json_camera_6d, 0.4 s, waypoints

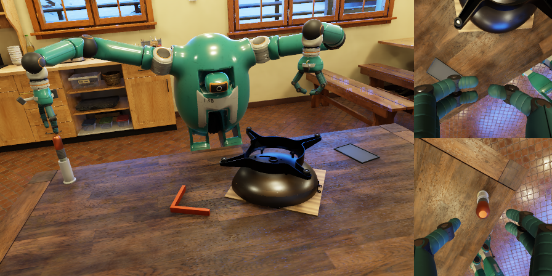R -578 -43 1112, 6 91 41, -62 -29 73, 70, tips 0 -44 145, 12 43 146, -12 43 147. L 390 -168 1143, 7 91 41, -86 -16 49, 13, tips 0 15 129, 12 -15 131, -12 -14 130. Base. Camera 614, -8 -91 -41
{"right": {"position": [-0.578, -0.043, 1.112], "rotation": [-0.779, 0.300, -0.551, -0.624, -0.286, 0.727], "gripper": 0.070, "thumb": [0.000, -0.044, 0.145], "index": [0.012, 0.043, 0.146], "middle": [-0.012, 0.043, 0.147]}, "left": {"position": [0.390, -0.168, 1.143], "rotation": [-0.512, 0.392, -0.765, -0.856, -0.155, 0.493], "gripper": 0.013, "thumb": [0.000, 0.015, 0.129], "index": [0.012, -0.015, 0.131], "middle": [-0.012, -0.014, 0.130]}, "base": [0.000, 0.000, 0.000]}

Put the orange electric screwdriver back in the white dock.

{"done": true}
